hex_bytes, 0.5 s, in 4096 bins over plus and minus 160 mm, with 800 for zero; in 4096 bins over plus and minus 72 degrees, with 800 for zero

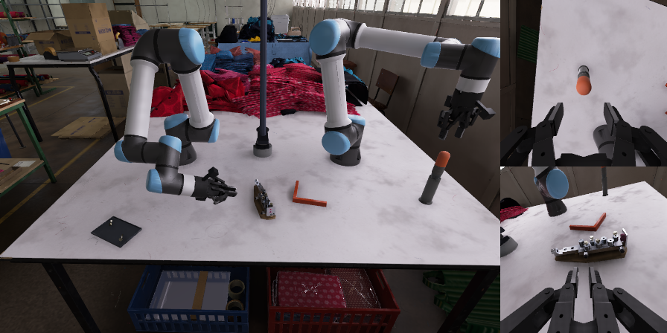R -85 604 816, 86 40 32, 24 24 -94, 16. L 692 392 851, 0 100 0, -97 0 -23, 60. Camera 686, -1 52 85, 100 1 0

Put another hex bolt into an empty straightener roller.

57080B2EA734624A6FD108018028008008008004B3
